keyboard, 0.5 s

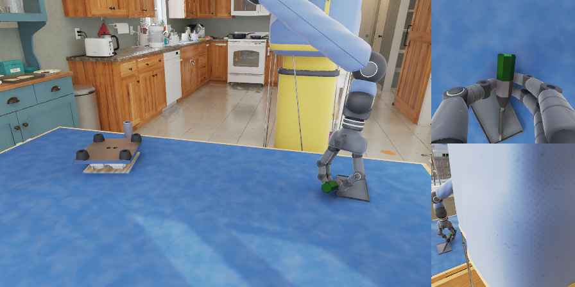R 380 478 839, -16 98 -14, -65 0 76, 25, tips 0 -22 175, 15 26 179, -15 25 178. Base. Camera 522, 0 38 93, 100 0 0

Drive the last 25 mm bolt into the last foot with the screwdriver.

> r19 w3 k1 j1 x15
